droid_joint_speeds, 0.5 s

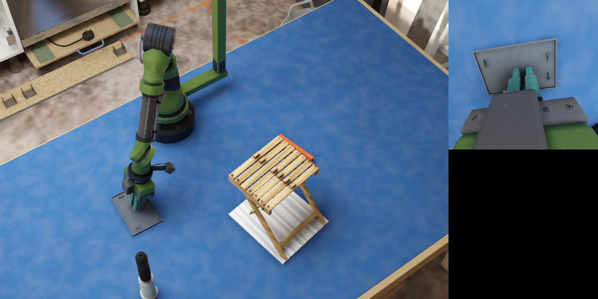R joints 22 21 -22 135 -8 21 46, 211 -239 18, 0 -20 -98, -100 2 0, 12. Camera 1139 -574 1605, -48 33 -81, 57 82 0

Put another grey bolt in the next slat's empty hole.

[-0.01, -0.02, -0.01, 0.00, -0.01, 0.03, 0.00, 1.00]
